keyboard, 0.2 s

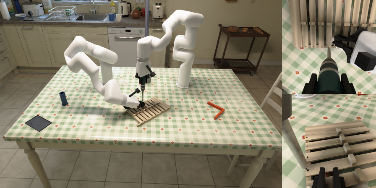R 4 847 1105, 78 50 38, 44 0 -90, 11. L 18 675 1151, 0 100 0, -76 0 -65, 34. Camera 891, 0 57 82, 100 -1 0

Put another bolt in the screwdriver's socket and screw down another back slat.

L> f4 x34
